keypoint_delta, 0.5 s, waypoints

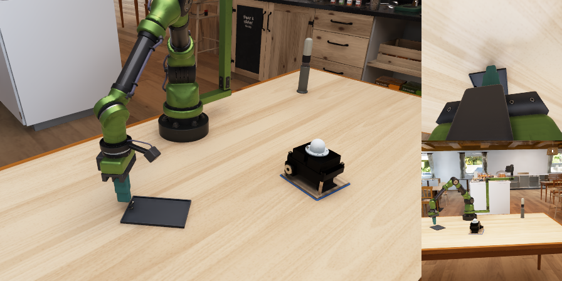R -208 523 683, 0 100 0, 11 0 99, 0. Camera 553, 0 48 88, 100 0 0

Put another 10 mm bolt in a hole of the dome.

R499503499499500496501500504
